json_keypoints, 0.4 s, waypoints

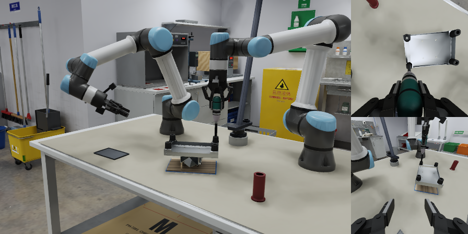R 536 -289 218, -63 63 -46, 71 71 0, 61. L 321 64 266, 1 0 -100, 45 -89 1, 35. Camera 1437 778 503, -74 -63 -22, -65 76 0
{"right": {"points": [611.4, -364.1, 273.7, 507.7, -317.5, 218.0, 564.7, -260.5, 217.9]}, "left": {"points": [320.3, 64.1, 386.2, 333.7, 38.9, 266.4, 309.0, 88.3, 266.0]}}

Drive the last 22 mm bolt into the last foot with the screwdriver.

{"right": {"points": [611.6, -364.1, 273.4, 507.8, -317.4, 218.0, 564.8, -260.4, 217.9]}, "left": {"points": [320.1, 64.9, 391.8, 331.3, 43.3, 272.1, 311.0, 83.7, 271.5]}}
